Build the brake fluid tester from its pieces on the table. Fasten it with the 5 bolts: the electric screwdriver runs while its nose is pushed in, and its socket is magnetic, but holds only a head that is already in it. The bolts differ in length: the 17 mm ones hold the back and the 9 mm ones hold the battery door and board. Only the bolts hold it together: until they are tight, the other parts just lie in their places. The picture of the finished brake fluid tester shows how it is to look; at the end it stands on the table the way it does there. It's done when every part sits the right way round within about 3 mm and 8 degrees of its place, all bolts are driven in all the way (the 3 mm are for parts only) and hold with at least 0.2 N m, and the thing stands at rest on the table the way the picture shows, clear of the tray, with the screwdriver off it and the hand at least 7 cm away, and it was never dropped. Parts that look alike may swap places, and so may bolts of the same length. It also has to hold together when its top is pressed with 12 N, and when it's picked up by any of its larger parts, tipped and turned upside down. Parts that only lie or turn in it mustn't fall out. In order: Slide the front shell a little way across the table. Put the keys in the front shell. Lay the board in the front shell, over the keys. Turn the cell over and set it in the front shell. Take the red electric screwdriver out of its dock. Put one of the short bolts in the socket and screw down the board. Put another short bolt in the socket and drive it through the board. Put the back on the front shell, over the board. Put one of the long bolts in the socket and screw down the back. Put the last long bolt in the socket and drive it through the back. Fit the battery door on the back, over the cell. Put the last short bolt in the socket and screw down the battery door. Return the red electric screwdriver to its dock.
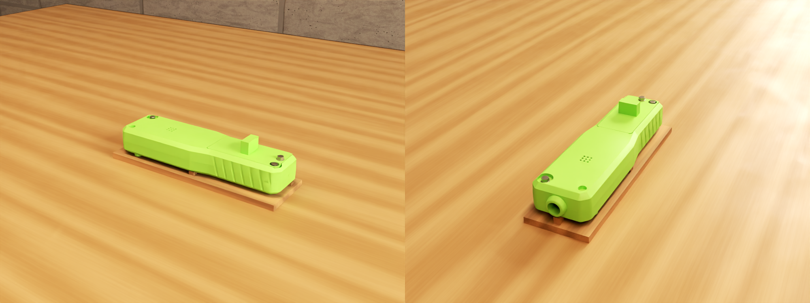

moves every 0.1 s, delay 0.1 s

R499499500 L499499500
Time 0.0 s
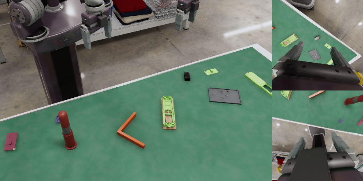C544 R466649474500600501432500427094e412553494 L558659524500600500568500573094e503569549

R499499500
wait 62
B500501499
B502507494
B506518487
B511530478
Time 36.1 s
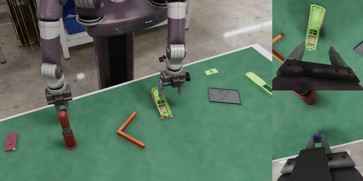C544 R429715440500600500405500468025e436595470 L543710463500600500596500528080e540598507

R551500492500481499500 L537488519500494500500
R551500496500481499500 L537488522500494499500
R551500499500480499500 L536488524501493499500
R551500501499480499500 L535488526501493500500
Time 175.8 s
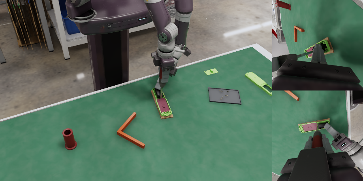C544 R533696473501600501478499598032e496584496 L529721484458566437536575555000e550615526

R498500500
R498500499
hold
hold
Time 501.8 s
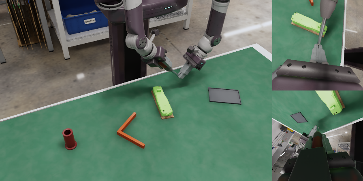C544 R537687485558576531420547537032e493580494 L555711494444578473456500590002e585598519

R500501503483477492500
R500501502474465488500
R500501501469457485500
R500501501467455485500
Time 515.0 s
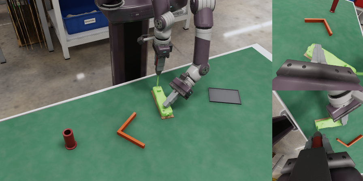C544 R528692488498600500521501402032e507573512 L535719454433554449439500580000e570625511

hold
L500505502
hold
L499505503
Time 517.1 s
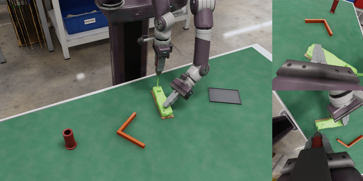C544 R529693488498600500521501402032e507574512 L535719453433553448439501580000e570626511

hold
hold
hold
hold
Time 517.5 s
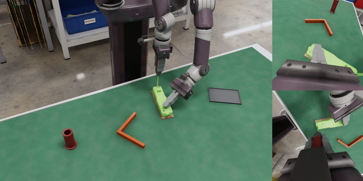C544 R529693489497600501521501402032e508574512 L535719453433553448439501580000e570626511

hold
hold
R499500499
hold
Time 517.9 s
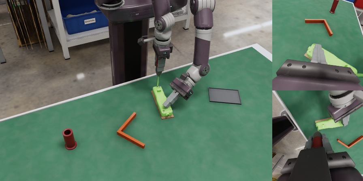C544 R529693488498600501521501402032e508574512 L535719453433553448439501580000e570626511

R499500499
R500500500
hold
R500500501
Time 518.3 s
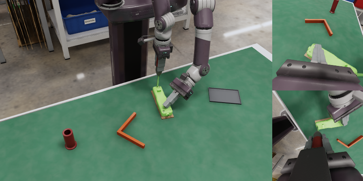C544 R529692488498600500521501402032e507574512 L535719453433553448439501580000e570626511

R499499501
hold
R498500501
hold
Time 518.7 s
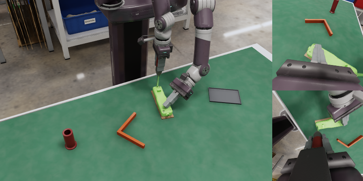C544 R529692488498600500521501402032e507574512 L535719453433553448439501580000e570626511

R498499501
R498499500
R499499499
R500499499
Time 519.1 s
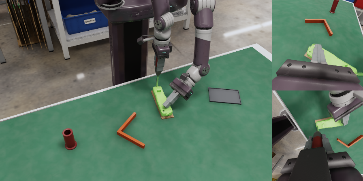C544 R528692488498600500521501402032e507574512 L535719453433553448439501580000e570626511

R501499499
hold
R502500500
R502500501
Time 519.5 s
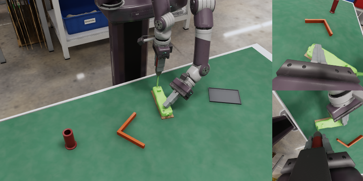C544 R529692488498600500521501402032e507574512 L535719453433553448439501580000e570626511

R501499502
R501499502
R500499502
R499500502
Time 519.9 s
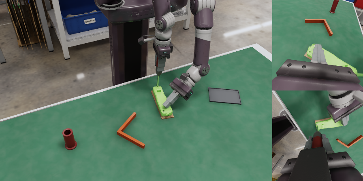C544 R529693488497600500521500402032e508574512 L535719453433553448439501580000e570626511

R499500501
R499499500
hold
R499498500
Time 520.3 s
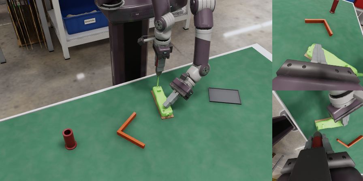C544 R529693488498600500521500402032e508574512 L535719453433553448439501580000e570626511

hold
hold
hold
hold
R500500500
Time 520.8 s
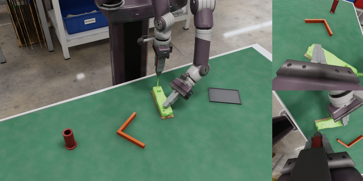C544 R529693488498600500521500402032e507574512 L535719453433553448439501580000e570626511

hold
R500500500
hold
R500500501
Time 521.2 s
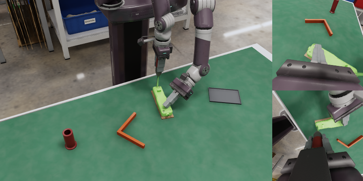C544 R529693488498600500521501402032e508574512 L535719453433553448439501580000e570626511

hold
R500500502
hold
R499499501
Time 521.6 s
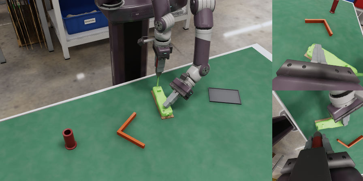C544 R529694488498600499521500402032e508574512 L535719453433553448439501580000e570626511

R498500501
hold
R498500500
R499500499
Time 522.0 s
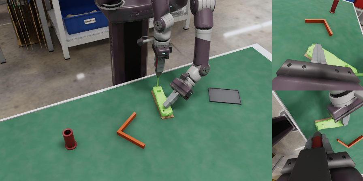C544 R529694488498600499521500402032e508574512 L535719453433553448439501580000e570626511

hold
R500499499
R501499500
hold
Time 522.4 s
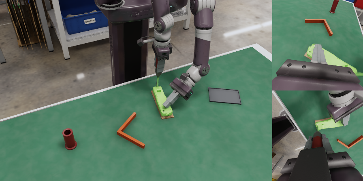C544 R529694488498600500521501402032e508575511 L535719453433553448439501580000e570626511

R501500501
R501500501
R500499502
hold
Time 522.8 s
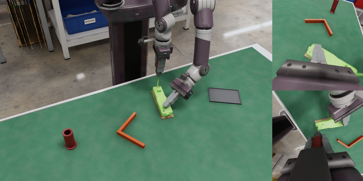C544 R529694488497600500521500402032e508575511 L535719453433553448439501580000e570626511

R499499502
R498499502
R497500501
hold
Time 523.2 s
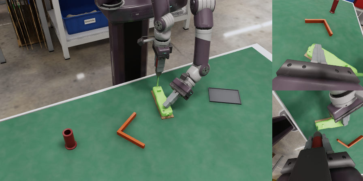C544 R529694489498600499521500402032e508574512 L535719453433553448439501580000e570626511

R499499500
R500499500
hold
hold
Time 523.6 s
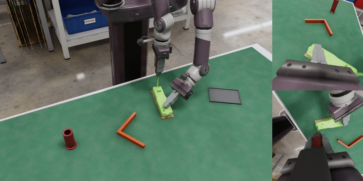C544 R528694488498600500521500402032e508574512 L535719453433553448439501580000e570626511

hold
hold
R500499500e511495490
hold
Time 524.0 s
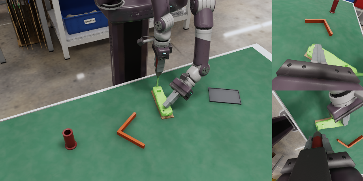C544 R529694488498600500521500402032e508574512 L535719453433553448439501580000e570626511

R500501500
hold
R499502501
R499504501
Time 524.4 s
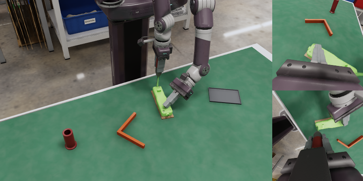C544 R529694488498600500521500402032e510573509 L535719453433553448439501580000e570626512

R499504500
R500504500
R499504501
R499503501
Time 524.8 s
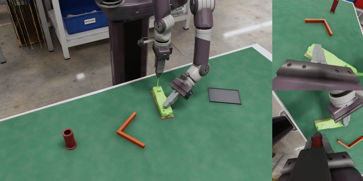C544 R529695488498600500521501402032e511574508 L535719453433553448439501580000e570626512

hold
R499503500
hold
hold
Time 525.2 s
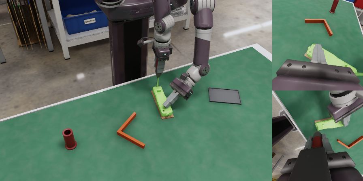C544 R529695488498600500521501402032e511574508 L535719453433553448439501580000e570626512

hold
R499503501
hold
hold
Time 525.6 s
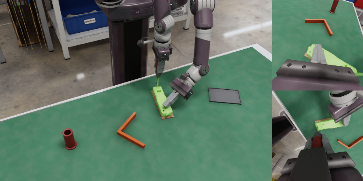C544 R529695488498600500521500402032e511574508 L535719453433553448439501580000e570626512

R499503501
hold
hold
R499503501
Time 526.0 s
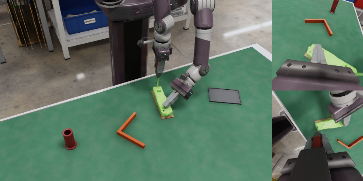C544 R529695488498600500521500402032e511574509 L535719453433553448439501580000e570626512

hold
hold
R499503501
hold
